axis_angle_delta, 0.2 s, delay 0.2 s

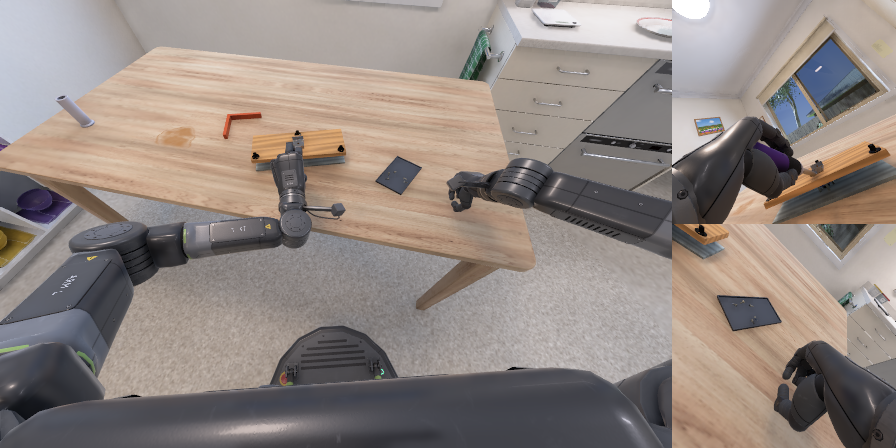R 471 -353 57, 0 0 -100, 99 -12 0, 1, tips 17 36 106, 18 59 108, 7 44 74, -10 40 66, -21 39 60. L 588 68 128, 87 3 -49, -48 -10 -87, 20, tips 16 -26 124, 23 -58 124, 6 -64 125, -11 -42 56, -22 -42 51. Base. Head -3 53. Camera 108 -6 557, 53 -3 -85, -6 -100 0

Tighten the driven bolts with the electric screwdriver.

right position: 0.0 0.0 0.0; gripper: 0.1; thumb: 0.0 0.0 0.0; index: 0.0 0.0 0.0; middle: 0.0 0.0 0.0; ring: 0.0 0.0 0.0; little: 0.0 0.0 0.0
left position: 0.0 0.0 0.1; rotation: -0.26 -0.76 -0.60 0.2; gripper: 0.6; thumb: 0.0 -2.4 -0.8; index: -0.1 0.6 -0.2; middle: 0.0 1.0 -0.5; ring: 0.0 0.0 0.0; little: 0.1 0.1 0.1
base: 0.0 0.0 0.0
